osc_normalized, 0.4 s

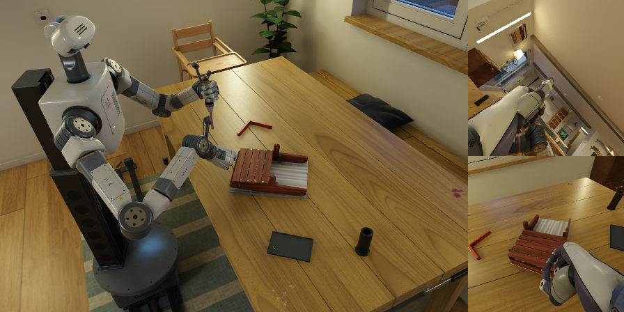R 527 -82 157, -9 65 -76, 95 -18 -26, 0, tips 18 41 106, 19 53 108, 7 45 62, -10 43 56, -22 42 51. L 458 -3 415, -45 -86 23, -87 37 -33, 0, tips 69 -93 80, 22 -49 86, 5 -41 80, -11 -41 78, -29 -44 74. Base. Camera 565 -1159 1037, 0 78 -63, 100 -6 -7

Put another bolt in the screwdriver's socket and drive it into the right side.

[-0.145, 0.310, 0.125, 0.135, -0.066, 0.397, 1.00, 0.000, 0.000, 0.000, 0.000, 0.000, 0.000, 0.000, 0.000, 0.000, 0.000, 0.000, 0.000, 0.000, 0.000, 0.000, 0.000, 0.000, 0.000, 0.000, 0.000, 0.000, 1.00, 0.000, 0.000, 0.000, 0.000, 0.000, 0.000, 0.000, 0.000, 0.000, 0.000, 0.000, 0.000, 0.000, 0.000, 0.000, 0.000, 0.000, 0.000]
